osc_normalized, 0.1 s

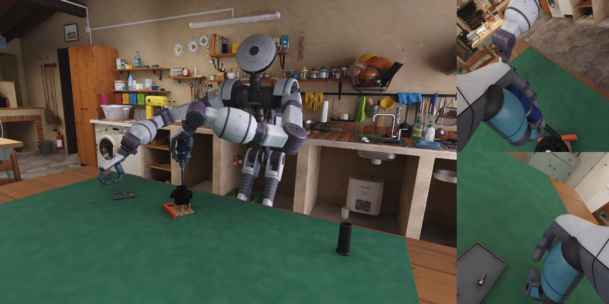R 775 -530 48, 0 -1 -100, 86 -50 0, 4, tips 24 40 133, 27 76 135, 8 54 93. L 713 -95 238, -4 -3 -100, 18 98 -4, 27, tips 21 -34 153, 34 -80 155, 9 -81 154. Base. Camera 1669 665 531, -86 -46 -21, -48 88 2

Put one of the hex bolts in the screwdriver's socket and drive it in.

[0.000, 0.000, 0.000, 0.000, 0.000, 0.000, 0.94, 0.000, 0.000, 0.000, 0.000, 0.000, 0.000, 0.000, 0.000, 0.000, 0.000, 0.000, 0.000, 0.000, 0.000, 0.000, 0.80, 0.000, 0.000, 0.000, 0.000, 0.000, 0.000, 0.000, 0.000, 0.000, 0.000, 0.000, 0.000]
